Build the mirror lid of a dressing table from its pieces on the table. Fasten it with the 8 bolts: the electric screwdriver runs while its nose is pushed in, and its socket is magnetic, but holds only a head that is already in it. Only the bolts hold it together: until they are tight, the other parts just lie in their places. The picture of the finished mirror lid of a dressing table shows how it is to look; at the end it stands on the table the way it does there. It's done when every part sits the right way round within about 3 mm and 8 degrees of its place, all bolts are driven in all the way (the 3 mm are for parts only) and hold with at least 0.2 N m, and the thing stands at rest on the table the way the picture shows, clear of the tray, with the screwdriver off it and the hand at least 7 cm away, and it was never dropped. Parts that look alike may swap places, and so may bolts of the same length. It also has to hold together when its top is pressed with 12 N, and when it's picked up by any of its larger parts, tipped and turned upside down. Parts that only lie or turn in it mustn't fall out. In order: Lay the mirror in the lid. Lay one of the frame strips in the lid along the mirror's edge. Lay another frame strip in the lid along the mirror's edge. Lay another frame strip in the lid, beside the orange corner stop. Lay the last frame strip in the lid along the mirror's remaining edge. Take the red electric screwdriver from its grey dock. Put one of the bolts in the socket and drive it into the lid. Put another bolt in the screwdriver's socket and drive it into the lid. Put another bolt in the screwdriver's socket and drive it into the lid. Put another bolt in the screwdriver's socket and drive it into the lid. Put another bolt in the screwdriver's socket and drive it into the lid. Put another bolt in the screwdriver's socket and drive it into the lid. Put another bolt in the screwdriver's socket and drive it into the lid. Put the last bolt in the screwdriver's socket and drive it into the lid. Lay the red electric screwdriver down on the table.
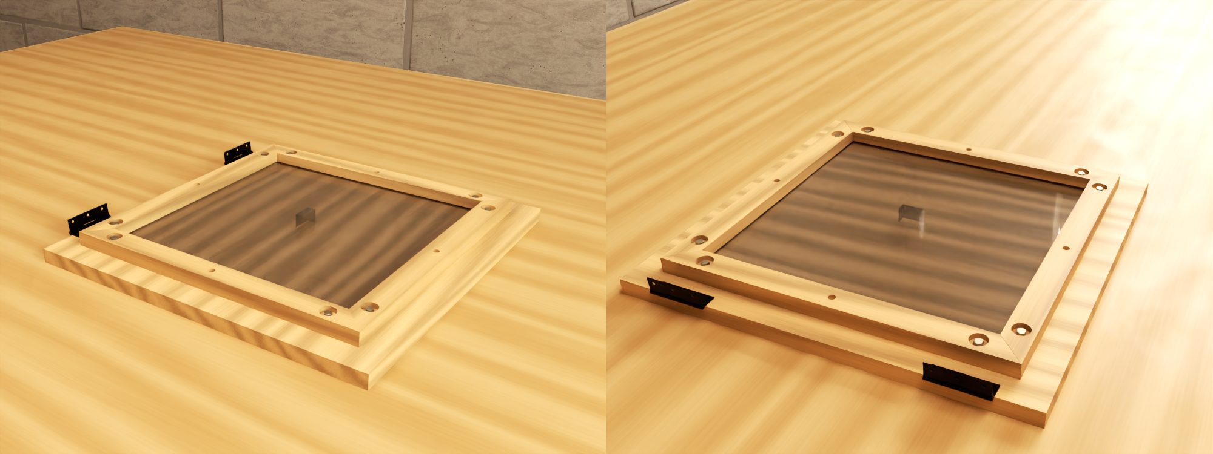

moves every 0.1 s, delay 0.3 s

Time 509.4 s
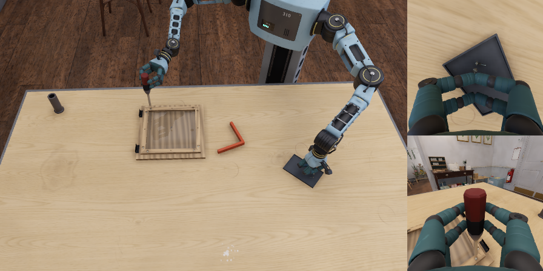C554 R433763510452520415412494548025t518480631i519521630m481521630r481480631e473728628 L615807425495600498406495466000t519504608i519495608m481494609r481506609e658728482

L501499501m500508494
Li500507494
hold
hold
hold
hold
hold
hold
Lt500496496
hold
hold
hold
hold
Li500507495
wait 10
Ri499462478m499462478
Ri499462478m499462478r499538477
Ri499462478m499462478r499538477
Ri499462478m499462478r499538477
Ri499462478m499462478r499538477
Ri499462478m499462478r499538477
Ri499462478m499462478r499538477
Ri499462478m499462478r499538477
Ri499462478m499462478r499538477
Ri499462478m499462478r499538477
Ri499462478m499462478r499538477
Ri499462478m499462478r499538477
Ri499462478m499462478r499538477
Ri499462478m499462478r499538477
Ri499462478m499462478r499538477
Ri499462478m499462478r499538477
Ri499462478m499462478r499538477
Ri499462478m499462478r499538477
Ri499462478m499462478r499538477
Ri499462478m499462478r499538477
Ri499462478m499462478r499538477
Ri499462478m499462478r499538477
Ri499462478m499462478r499538477
Ri499462478m499462478r499538477
Ri499462478m499462478r499538477
Ri499462478m499462478r499538477
Ri499462478m499462478r499538477
Ri499462478m499462478r499538477
R502499501i499462478m499462478r499538477 L500497501
R503499501500500499500i499462479m499462479r499538477 L500494501500501500500
R505498500499501497500i499462479m499462479r499538477 L499490502500502500500
R507497500499501495500i499462479m499462479r499538477 L498487504500505500500
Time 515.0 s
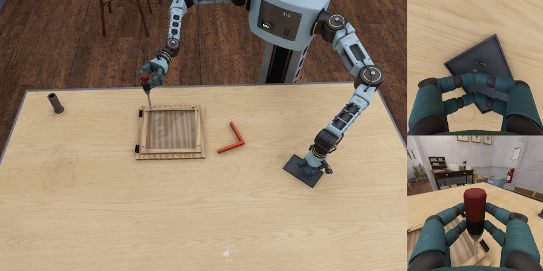C554 R433763510452521415412494548025t518480631i519521630m481521630r481480631e473728628 L615806425495600499406495466000t519504608i519495608m481495609r481505609e658727482

R511497499498502492500i499462478m499462478r499538477 L494484506500508500500
R515496498498502490500i499462478m499462478r499538477 L490482509500511500500
R518496498497503488500i499462479m499462479r499538477 L486484512500515500500
R520496498497502486500i499462479m499462479r499538477 L484487514500518500500
R521496497497503484500t501526488i499462478m499462478r499538477 L482491515500520500500
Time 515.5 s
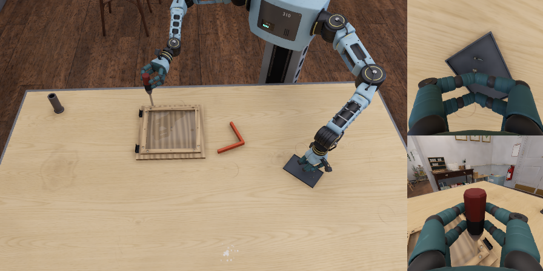C554 R435763510452522415413499549025t518480631i519521630m481521630r481480631e472728628 L614802425495600499404495471000t519504608i519495608m481495609r481505609e659726482

R522496496497503484500i499462478m499462478r499538477 L481494517501521500500
R523497496497503484500i499462479m499462479r499538477 L480496517501522500500
R523498496497503483500i499462479m499462479r499538477 L480496517500523500500
R522499496496503483500i499462479m499462479r499538477 L480495516500523500500
R522499496496503483500i499462479m499462479r499538477 L480495516500523500500e491497497
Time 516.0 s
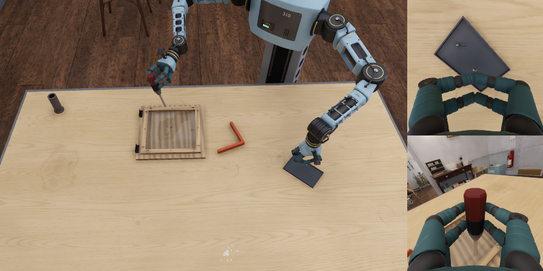C554 R445762508454529416417520552025t519480631i519521630m481521630r481480631e472727628 L606797430495600500400495498000t519504608i519495608m481495609r481505609e659725482

R522501496496503484500i499462479m499462479r499538477 L480495516501522500500
R522502496497503484500i499462479m499462479r499538477 L480495517501522501500
R523504496497503484500i499462479m499462479r499538477 L480495518501522501500
R522505497497503483500i499462478m499462478r499538477 L480495517500522501500
R522506497497503483500i499462478m499462478r499538477 L480495517500522500500
